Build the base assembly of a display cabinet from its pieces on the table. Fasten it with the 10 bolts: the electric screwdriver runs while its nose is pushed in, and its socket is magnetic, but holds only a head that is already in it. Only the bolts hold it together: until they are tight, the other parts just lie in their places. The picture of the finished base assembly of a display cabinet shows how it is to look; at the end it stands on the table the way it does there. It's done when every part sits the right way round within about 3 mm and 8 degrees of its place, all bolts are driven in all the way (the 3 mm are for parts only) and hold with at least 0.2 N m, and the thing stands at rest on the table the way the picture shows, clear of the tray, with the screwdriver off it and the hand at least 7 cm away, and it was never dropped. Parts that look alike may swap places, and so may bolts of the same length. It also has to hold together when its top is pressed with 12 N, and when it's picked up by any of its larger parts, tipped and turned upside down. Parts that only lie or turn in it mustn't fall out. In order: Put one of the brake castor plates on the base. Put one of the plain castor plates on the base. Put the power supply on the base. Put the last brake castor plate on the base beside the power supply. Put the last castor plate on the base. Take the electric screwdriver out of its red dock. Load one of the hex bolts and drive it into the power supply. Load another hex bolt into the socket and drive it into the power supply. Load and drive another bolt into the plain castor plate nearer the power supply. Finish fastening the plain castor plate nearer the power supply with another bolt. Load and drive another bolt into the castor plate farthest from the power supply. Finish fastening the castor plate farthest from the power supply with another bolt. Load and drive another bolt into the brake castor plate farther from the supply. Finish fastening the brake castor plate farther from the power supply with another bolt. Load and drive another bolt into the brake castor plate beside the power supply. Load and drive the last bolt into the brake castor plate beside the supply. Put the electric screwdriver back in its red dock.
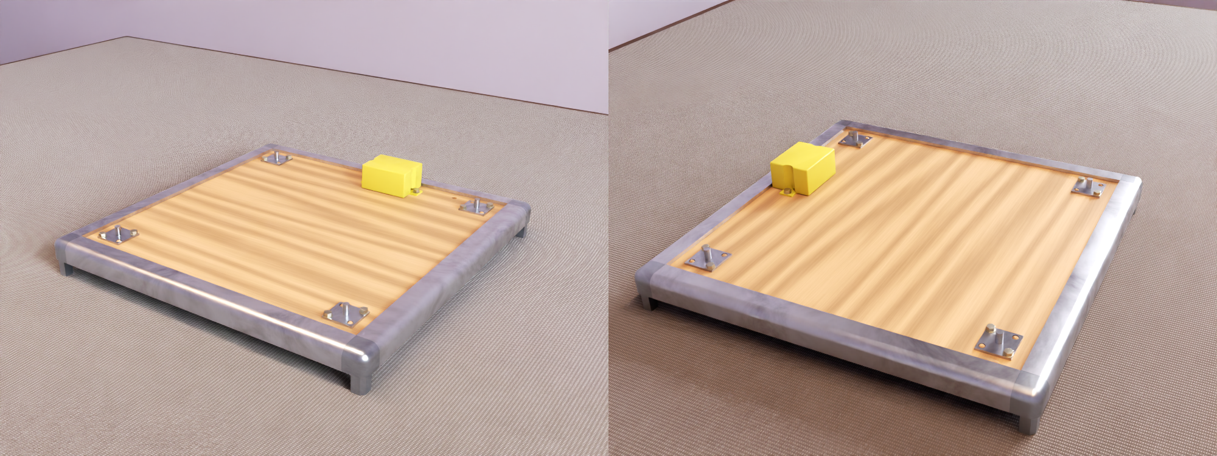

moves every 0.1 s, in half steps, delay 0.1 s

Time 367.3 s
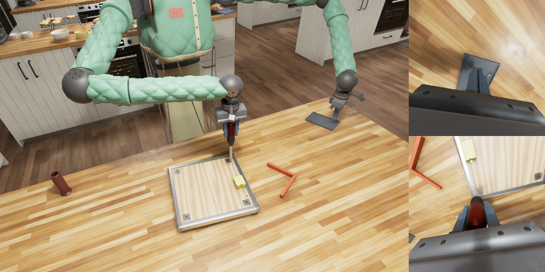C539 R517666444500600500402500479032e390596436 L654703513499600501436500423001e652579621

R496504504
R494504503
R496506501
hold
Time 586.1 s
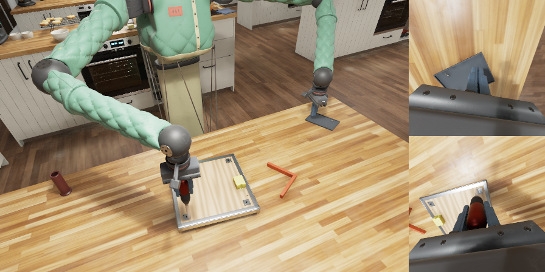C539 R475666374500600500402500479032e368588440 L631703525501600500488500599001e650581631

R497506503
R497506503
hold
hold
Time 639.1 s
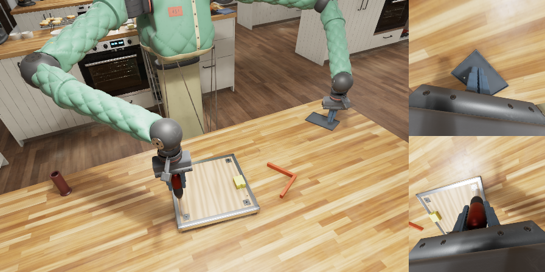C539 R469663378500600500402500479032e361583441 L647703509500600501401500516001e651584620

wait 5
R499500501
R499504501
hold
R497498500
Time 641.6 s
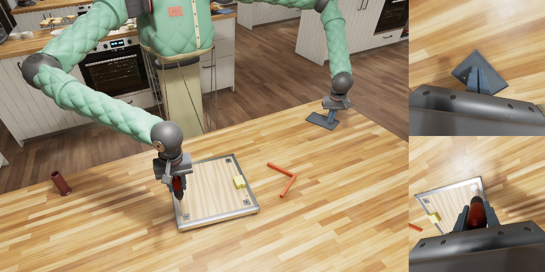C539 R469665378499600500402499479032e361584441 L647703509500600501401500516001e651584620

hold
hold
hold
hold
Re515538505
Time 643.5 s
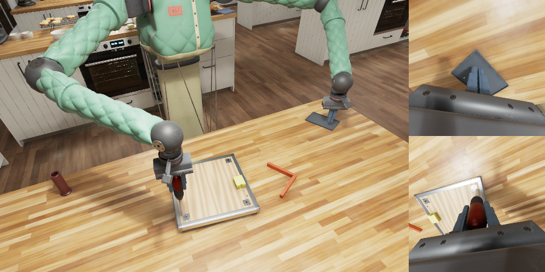C539 R469665378499600500402499479032e361588442 L647703509500600501401500516001e651584620

hold
hold
hold
R497506503
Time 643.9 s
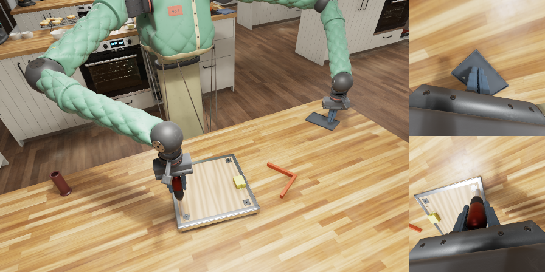C539 R469665378500600500402500479032e361588442 L647703509500600501401500516001e651584620

hold
R496506501
hold
R496506501
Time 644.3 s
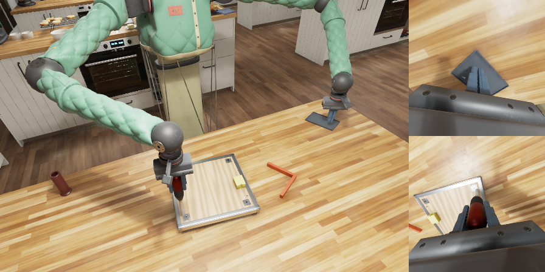C539 R469665378500600500402500479032e361588442 L647703509500600501401500516001e651584620

hold
R497506503
hold
hold
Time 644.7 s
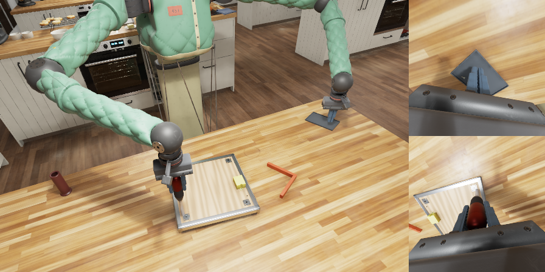C539 R469666378500600500402500479032e361588442 L647703509500600501401500516001e651584620

R494506503
hold
R496506501
hold
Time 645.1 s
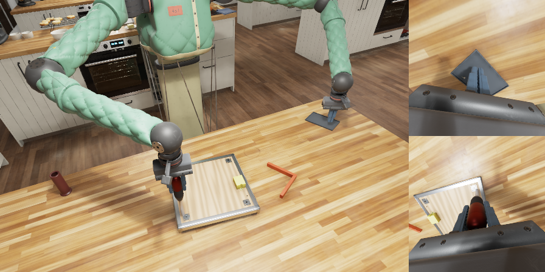C539 R469666378500600500402500479032e361588442 L647703509500600501401500516001e651584620

hold
hold
hold
R497506503
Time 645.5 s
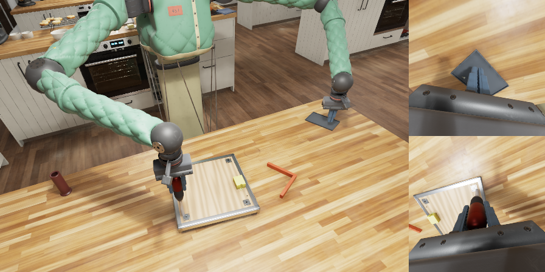C539 R469666378500600500402500479032e361588442 L647703509500600501401500516001e651584620

hold
hold
R496506501
hold
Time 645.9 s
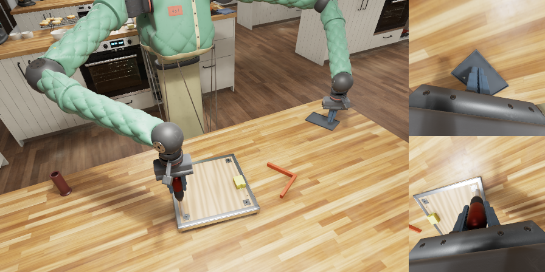C539 R469666378499600500402499479032e361589442 L647703509500600501401500516001e651584620

hold
hold
hold
R496506501
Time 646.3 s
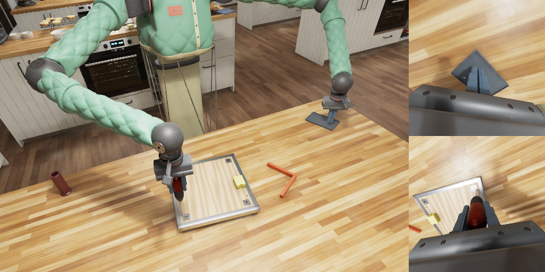C539 R469666378500600500402500479032e361589442 L647703509500600501401500516001e651584620

hold
hold
hold
hold
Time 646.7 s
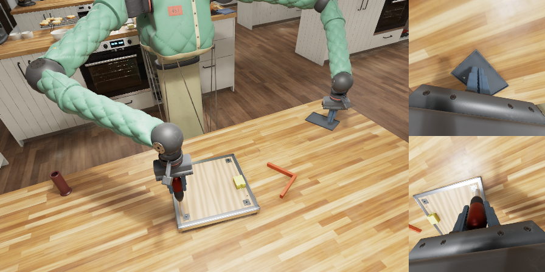C539 R469666378500600500402500479032e361589442 L647703509500600501401500516001e651584620

hold
R496506501
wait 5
Re513544507
hold
hold
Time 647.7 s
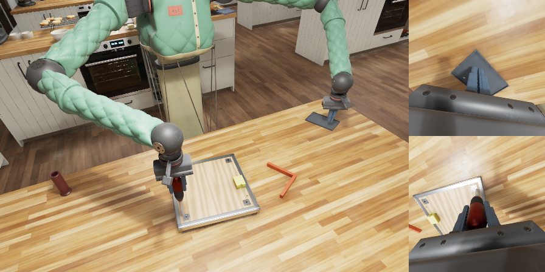C539 R469666378499600500402499479032e361593443 L647703509500600501401500516001e651584620

R496506501
hold
hold
hold
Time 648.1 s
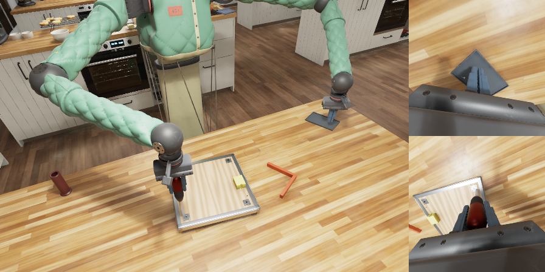C539 R469666378500600500402500479032e361593443 L647703509500600501401500516001e651584620

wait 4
R496502501
R497494503
R497488500
R497486500
R497486500
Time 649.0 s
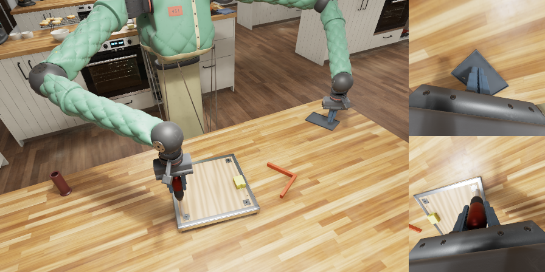C539 R469665378500600500402500479032e361593443 L647703509500600501401500516001e651584620

R497486503
hold
hold
hold
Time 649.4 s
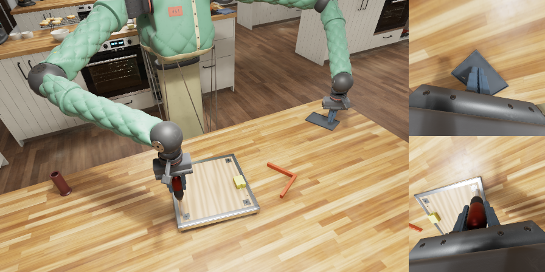C539 R469665378500600500402500479032e360592443 L647703509500600501401500516001e651584620

hold
hold
hold
R497500500
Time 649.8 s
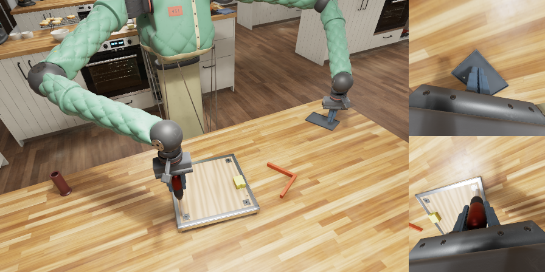C539 R469664378500600500402500479032e361592443 L647703509500600501401500516001e651584620

R499504501
R499504501
R497502503
hold
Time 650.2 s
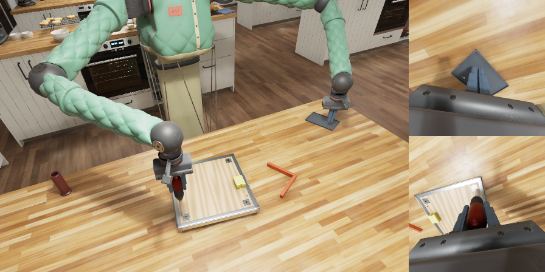C539 R469665378500600500402500479032e361592443 L647703509500600501401500516001e651584620

hold
hold
hold
hold
hold
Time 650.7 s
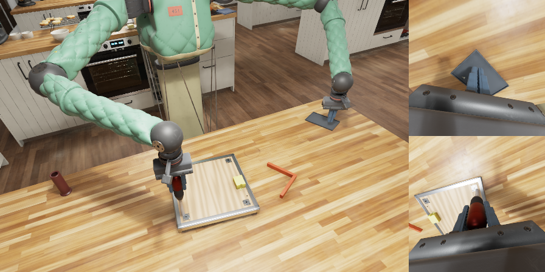C539 R469665378500600500402500479032e361593443 L647703509500600501401500516001e651584620

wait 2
R497498500
R497492500
R497490503
hold
R497494503
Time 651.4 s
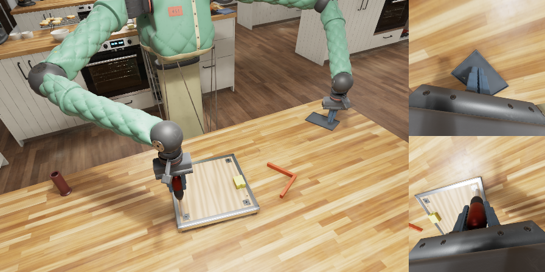C539 R469664378500600500402500479032e361592443 L647703509500600501401500516001e651584620

hold
hold
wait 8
R497494500
R499478501 L497486500
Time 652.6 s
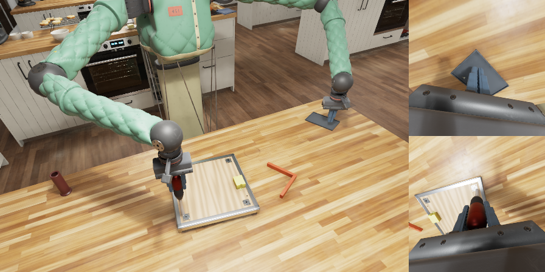C539 R469664378500600500402500479032e361592443 L647703509500600501401500516001e651584620

R498454504 L496472501
R512438519500502500500 L473462492501498501500
R533434543500504500500 L444460482503492506500
R555446563500508500500 L416468470507482513500
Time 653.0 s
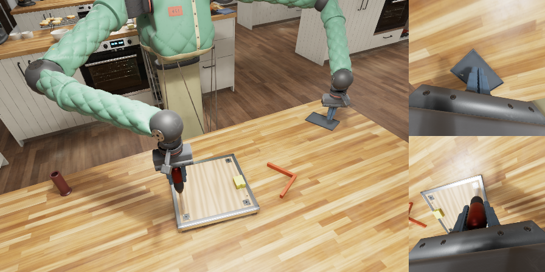C539 R472654382500600500402500481032e361589442 L642696507499600502401498513001e651583620

R565460574500514500500 L400478465514472520500e497524436
R566474578500520500500 L392488465519462526500
R562478582501526499500 L392488465525456532500
R562478585501528499500 L392486465529454533500
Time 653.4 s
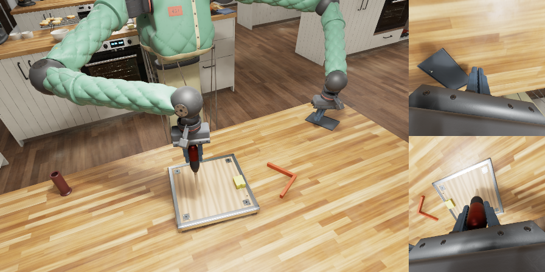C539 R487648398500600500400500495032e367589440 L620694500479597512403481486001e650588609

R562478588500528500500 L393484464533456535500e486540419
R569480589500528500500 L392484462536458535500
R566482584500528500500 L395486462539460532500
R569480584501528499500 L390486464540462531500
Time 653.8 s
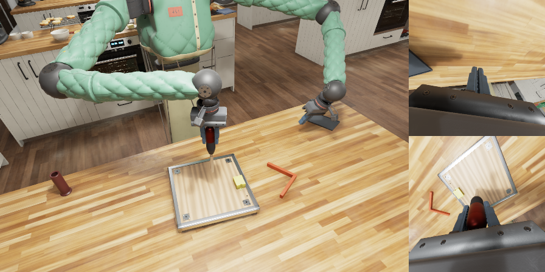C539 R501644416499600500401499515032e376592438 L598691492451584525419468451001e647596595

R566480584501528499500 L392486465543466531500e468548414
R565480585500528500500 L393484467546470528500
R566478586500530500500 L392482465549474528500
R565480585500530500500 L396484467548478527500
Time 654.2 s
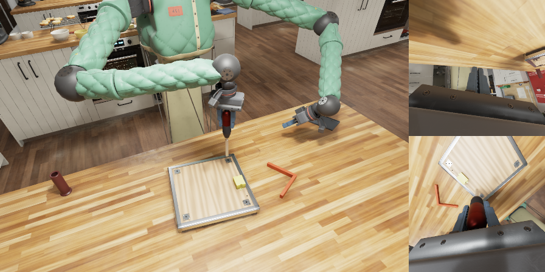C539 R515641433499600500407499536032e389594437 L576688484429561536440475424001e641605580

R565480582501528499500 L400482465549482525500e452552415
R566480584501528499500 L400480465548486524500
R565480582500528500500 L406480465542490521500
R565480582500526500500 L424484473532494516500
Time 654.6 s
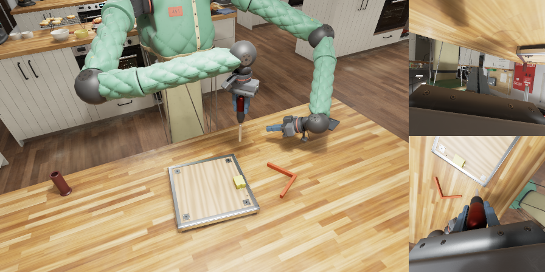C539 R530638450500600500416499555032e405597436 L556685476417534544451493413001e632615566

R565482585500522500500 L442490480521498510500e462528448
R563488583500518500500 L468492489511498506500
R559494576499512499500e580502509 L487496495
R544508555500506497500e557480501
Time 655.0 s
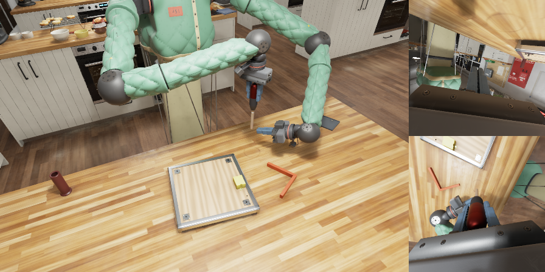C539 R544636467499600500425500566032e423599438 L548684473414524546453500412001e628618560

R522520529501502499500e528480498 L496496501
R503518509
R496506501
hold
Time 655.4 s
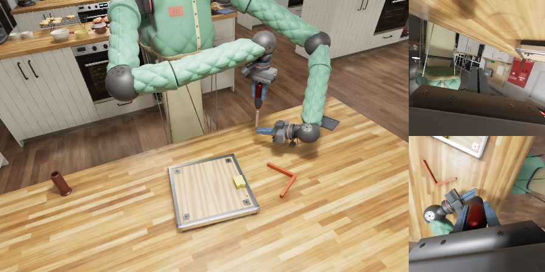C539 R547640471500600501425499566032e426596438 L548684473414524546453500412001e628618560

hold
hold
R499496501
hold
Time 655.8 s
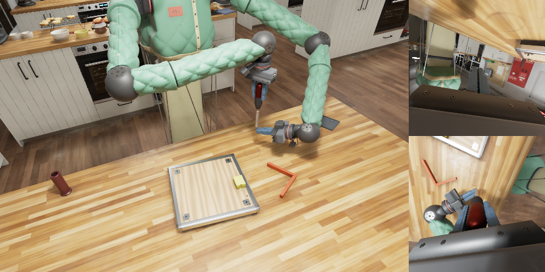C539 R547640471500600501425499566032e426596438 L548684473414524546453500412001e628618560

hold
hold
hold
hold
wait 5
